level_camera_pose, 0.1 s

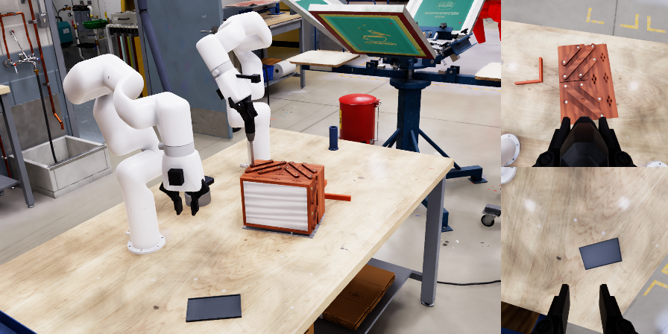R -209 617 1230, 0 100 0, 98 0 -22, 34. L -42 516 1685, 46 86 -23, -46 0 -89, 32. Camera 907, -3 39 92, 100 7 0
R448654558500600500598500478034 L489629671546586477454500411032

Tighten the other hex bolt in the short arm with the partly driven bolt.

L490629671546586477454501411000
